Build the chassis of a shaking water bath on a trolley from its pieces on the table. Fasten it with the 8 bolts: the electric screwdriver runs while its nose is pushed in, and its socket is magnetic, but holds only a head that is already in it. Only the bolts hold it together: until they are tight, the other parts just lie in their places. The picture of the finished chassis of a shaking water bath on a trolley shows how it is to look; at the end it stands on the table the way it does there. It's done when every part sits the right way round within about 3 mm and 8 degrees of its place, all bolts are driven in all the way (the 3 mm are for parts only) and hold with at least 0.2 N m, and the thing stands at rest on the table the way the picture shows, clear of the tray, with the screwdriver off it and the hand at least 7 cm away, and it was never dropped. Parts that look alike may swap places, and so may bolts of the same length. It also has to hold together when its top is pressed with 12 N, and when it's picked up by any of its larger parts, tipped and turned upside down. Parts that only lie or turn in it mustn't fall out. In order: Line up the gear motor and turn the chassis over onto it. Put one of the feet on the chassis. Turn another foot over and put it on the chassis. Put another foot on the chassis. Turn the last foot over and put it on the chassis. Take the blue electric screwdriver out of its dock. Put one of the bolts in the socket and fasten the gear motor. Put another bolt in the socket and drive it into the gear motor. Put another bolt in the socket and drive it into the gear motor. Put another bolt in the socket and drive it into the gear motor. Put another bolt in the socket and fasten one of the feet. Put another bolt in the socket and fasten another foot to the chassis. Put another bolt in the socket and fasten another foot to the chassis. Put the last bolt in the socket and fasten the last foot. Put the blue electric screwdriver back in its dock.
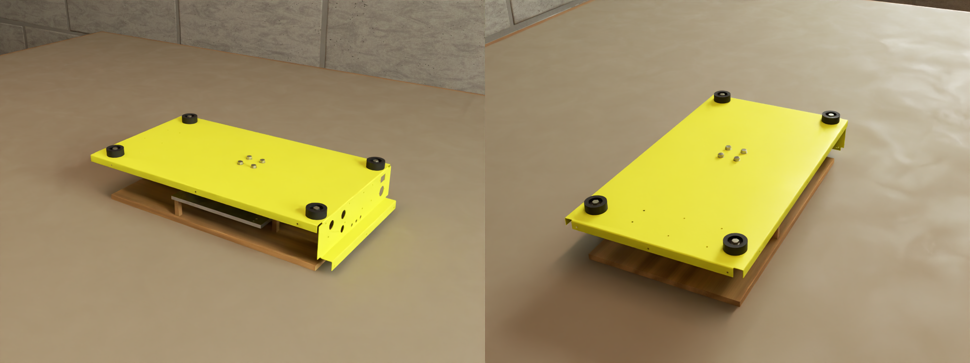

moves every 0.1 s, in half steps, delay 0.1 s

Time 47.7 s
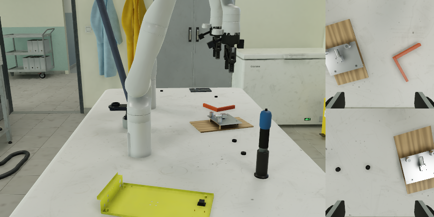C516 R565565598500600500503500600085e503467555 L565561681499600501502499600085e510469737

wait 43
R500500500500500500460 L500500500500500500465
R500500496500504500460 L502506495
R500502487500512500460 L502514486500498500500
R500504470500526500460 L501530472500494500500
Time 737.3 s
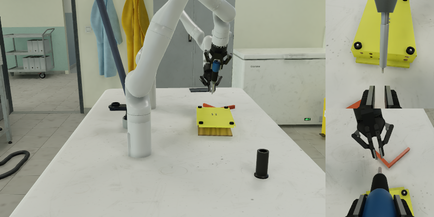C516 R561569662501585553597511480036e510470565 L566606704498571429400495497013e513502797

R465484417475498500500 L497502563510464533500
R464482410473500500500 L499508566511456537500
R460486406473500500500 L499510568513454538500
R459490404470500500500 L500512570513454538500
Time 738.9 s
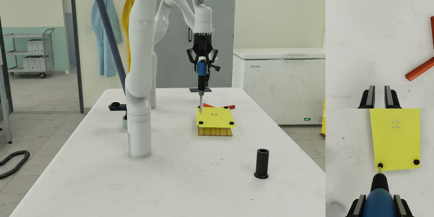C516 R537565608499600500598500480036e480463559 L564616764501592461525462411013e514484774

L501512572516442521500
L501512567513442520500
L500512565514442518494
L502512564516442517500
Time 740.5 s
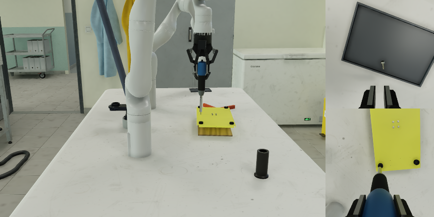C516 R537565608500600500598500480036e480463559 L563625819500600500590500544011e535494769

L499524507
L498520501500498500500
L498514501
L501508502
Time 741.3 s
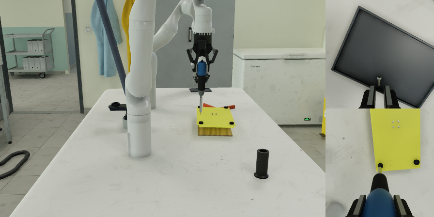C516 R537565608500600500598500480036e480463559 L563631820500600501587499549011e537497771

hold
hold
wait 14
R501508497
R500524496
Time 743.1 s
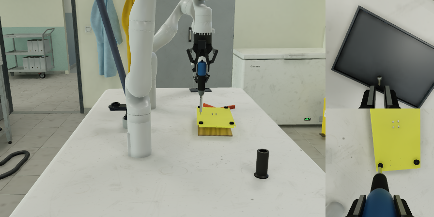C516 R537565608500600500598500480036e480463559 L563631820500600501587499549011e537497771

R500534496
R502532499
R503524501
R500514500
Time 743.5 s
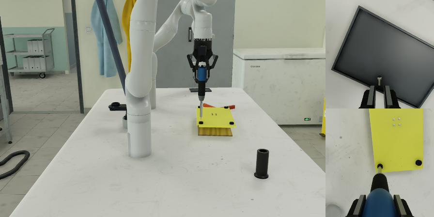C516 R537572607500600500598500480036e483463559 L563631820500600501587499549011e537497771

R500506500
hold
hold
R500498500
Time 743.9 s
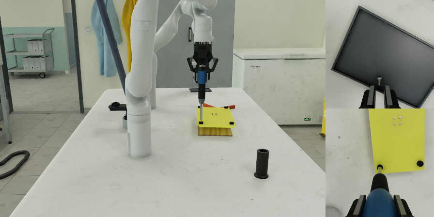C516 R537574607500600500598500480036e483463560 L563631820500600501587499549011e537497771

hold
R498500501
R498502501
R498502501
R500502500500500500500
hold
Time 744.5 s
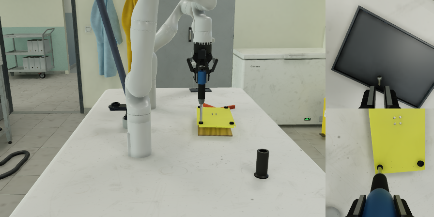C516 R537575607500600500598500480036e484463560 L563631820500600501587499549011e537497771

hold
hold
hold
hold
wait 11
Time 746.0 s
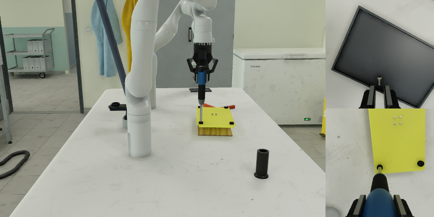C516 R537575607500600499598500479036e484463560 L563631820500600501587499549011e537497771

hold
R498500501
R498502501
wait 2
R499498498
hold
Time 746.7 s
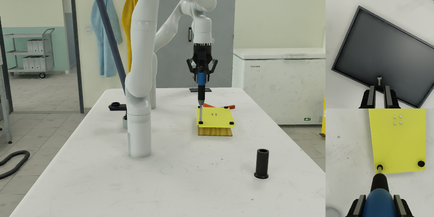C516 R537575607500600499598500480036e484463560 L563631820500600501587499549011e537497771

R501500497
hold
R500502500
R498502501
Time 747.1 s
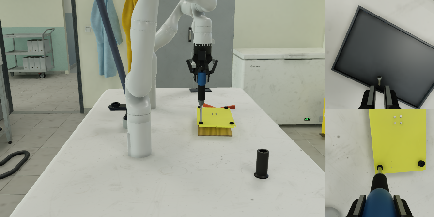C516 R537576607500600500598500479036e484463560 L563631820500600501587499549011e537497771

hold
hold
hold
hold
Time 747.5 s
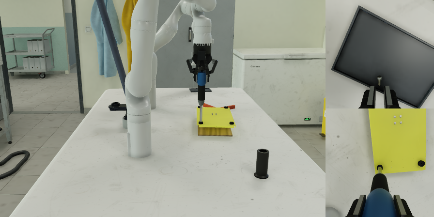C516 R537576607500600499598500479036e484463560 L563631820500600501587499549011e537497771

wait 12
R500502504
R501502506
hold
R501498502
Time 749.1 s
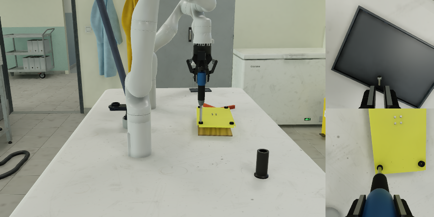C516 R537576608500600499598500479036e484463560 L563631820500600501587499549011e537497771

hold
hold
hold
R502498499
hold
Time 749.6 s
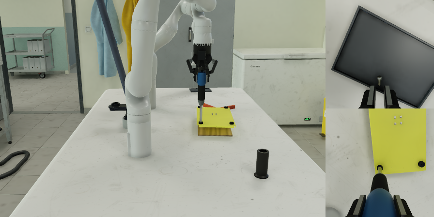C516 R537576608500600499598500480036e484463560 L563631820500600501587499549011e537497771

R501500497
hold
hold
hold
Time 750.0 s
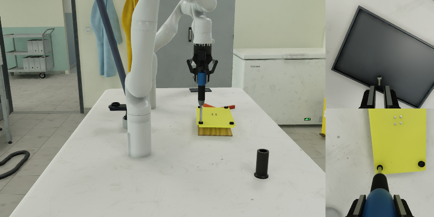C516 R537576607500600499598500479036e484463560 L563631820500600501587499549011e537497771

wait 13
R500502500
R500506500
R500508500
hold
R500506500
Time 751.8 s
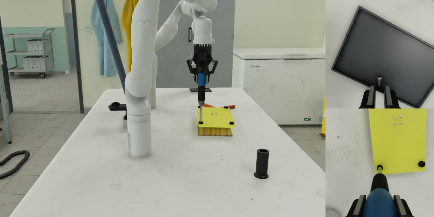C516 R537576607500600499598500479036e485463560 L563631820500600501587499549011e537497771

R500508500
R499508498
hold
R499508498
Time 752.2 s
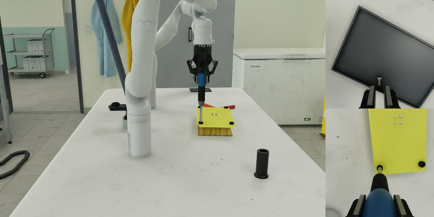C516 R537576607500600499598500480036e485463560 L563631820500600501587499549011e537497771

hold
R497508499
R497508499
hold
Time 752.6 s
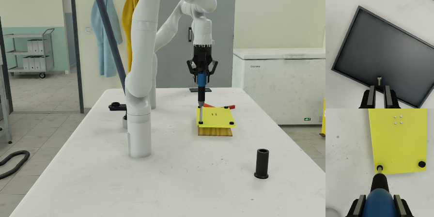C516 R537577607500600499598500479036e484463560 L563631820500600501587499549011e537497771

R499510498
hold
hold
hold
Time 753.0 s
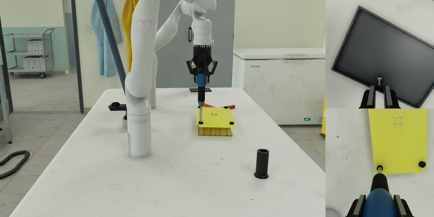C516 R537577607500600499598500480036e485463560 L563631820500600501587499549011e537497771

hold
hold
hold
R499510498
